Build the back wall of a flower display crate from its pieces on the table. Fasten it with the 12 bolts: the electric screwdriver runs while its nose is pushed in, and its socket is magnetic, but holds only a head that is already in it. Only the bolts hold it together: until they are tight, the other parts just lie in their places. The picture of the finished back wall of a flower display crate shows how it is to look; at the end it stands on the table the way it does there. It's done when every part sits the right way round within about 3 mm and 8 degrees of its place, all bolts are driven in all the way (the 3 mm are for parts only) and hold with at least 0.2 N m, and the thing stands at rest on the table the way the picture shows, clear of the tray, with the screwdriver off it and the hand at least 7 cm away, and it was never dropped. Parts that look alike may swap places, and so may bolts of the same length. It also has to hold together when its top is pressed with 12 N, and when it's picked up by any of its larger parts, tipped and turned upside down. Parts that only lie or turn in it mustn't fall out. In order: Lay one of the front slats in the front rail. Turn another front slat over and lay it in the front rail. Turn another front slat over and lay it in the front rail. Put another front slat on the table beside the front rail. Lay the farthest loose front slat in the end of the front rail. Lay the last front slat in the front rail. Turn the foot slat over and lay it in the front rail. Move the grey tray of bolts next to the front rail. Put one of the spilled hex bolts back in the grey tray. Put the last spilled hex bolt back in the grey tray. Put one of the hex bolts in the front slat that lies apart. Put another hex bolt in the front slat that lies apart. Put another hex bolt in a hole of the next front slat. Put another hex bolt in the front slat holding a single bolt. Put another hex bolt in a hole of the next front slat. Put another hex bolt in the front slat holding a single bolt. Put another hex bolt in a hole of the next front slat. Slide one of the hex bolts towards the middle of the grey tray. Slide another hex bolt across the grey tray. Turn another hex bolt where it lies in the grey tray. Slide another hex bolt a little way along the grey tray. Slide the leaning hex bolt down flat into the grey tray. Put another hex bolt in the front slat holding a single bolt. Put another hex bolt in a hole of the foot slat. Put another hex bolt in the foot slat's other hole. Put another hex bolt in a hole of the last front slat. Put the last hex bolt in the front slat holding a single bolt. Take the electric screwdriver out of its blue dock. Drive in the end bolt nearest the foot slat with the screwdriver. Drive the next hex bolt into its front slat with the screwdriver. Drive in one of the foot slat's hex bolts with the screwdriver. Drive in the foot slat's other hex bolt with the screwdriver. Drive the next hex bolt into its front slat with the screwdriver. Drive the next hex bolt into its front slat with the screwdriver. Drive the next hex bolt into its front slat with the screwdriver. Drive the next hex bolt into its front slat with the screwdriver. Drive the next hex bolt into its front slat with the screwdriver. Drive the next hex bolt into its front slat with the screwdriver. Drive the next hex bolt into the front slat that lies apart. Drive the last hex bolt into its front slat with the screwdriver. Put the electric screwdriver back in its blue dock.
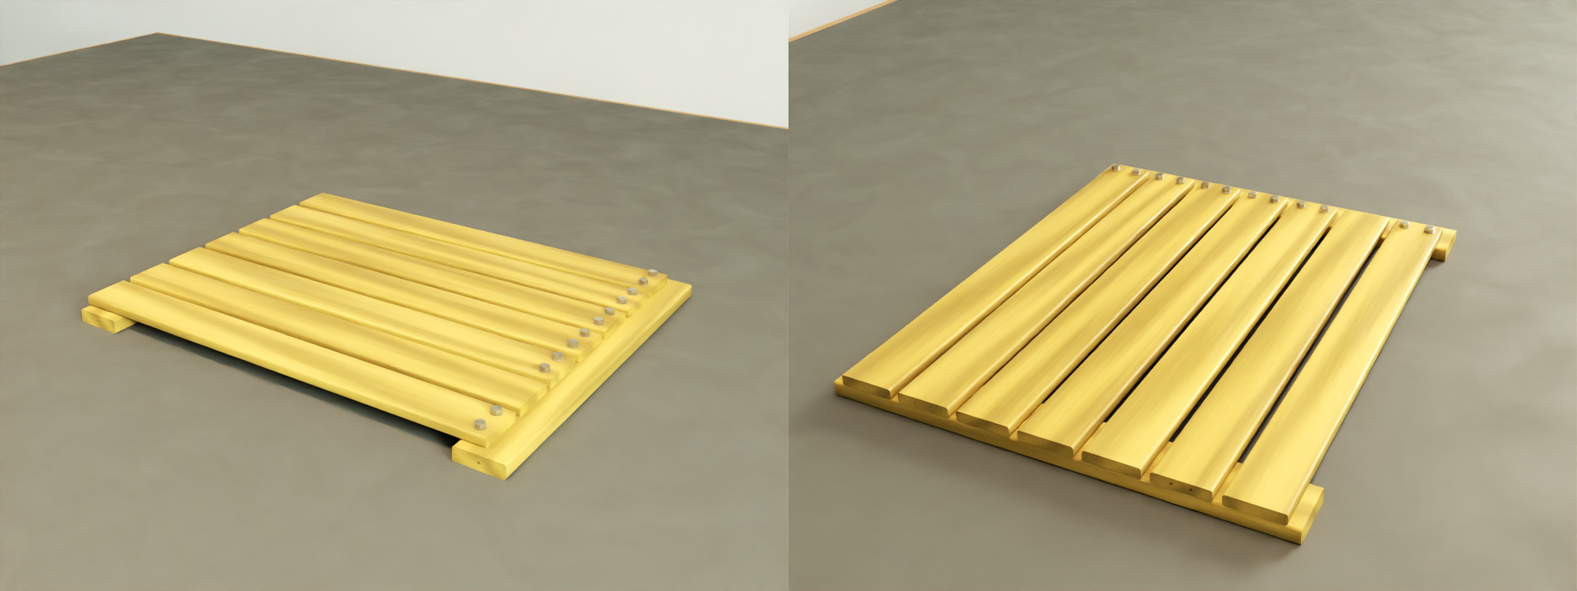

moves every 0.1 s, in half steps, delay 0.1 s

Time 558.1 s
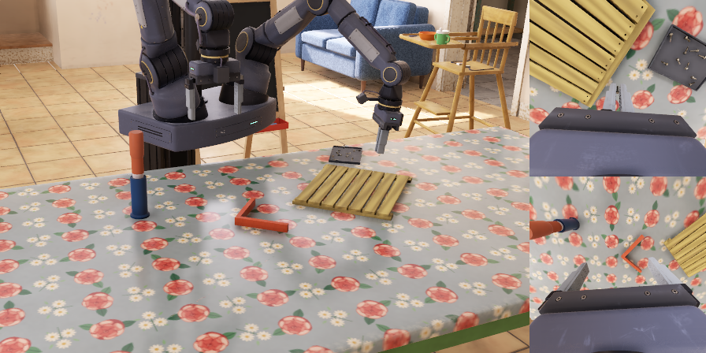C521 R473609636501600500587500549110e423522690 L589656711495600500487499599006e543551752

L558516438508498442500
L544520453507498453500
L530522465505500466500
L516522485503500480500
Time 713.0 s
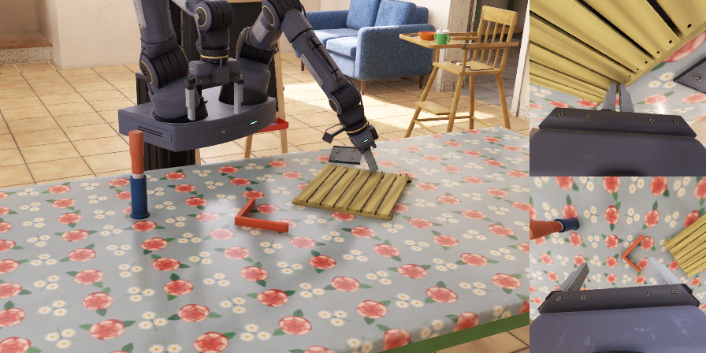C521 R472609636501600500587499549110e423522690 L583666703544590507485499599006e513557733

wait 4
L498498503
hold
L502498501
L503498502
L503498502
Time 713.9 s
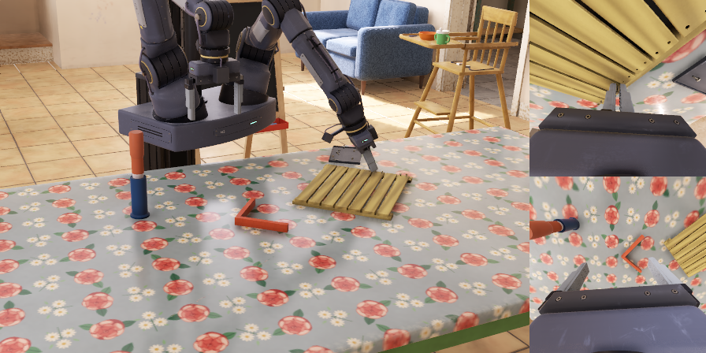C521 R472609636501600500587499549110e423522690 L582666703543590508485499599006e513557733

hold
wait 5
L500500503
L500502503
hold
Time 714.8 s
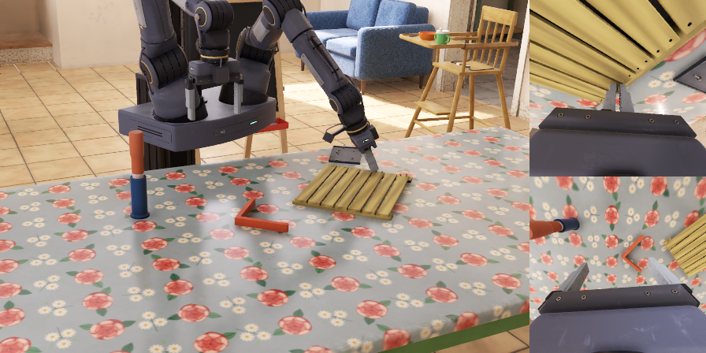C521 R472609636501600500587500549110e423522690 L583666704543590508485499599006e514557733

L499504502
hold
L500498503
L499498502
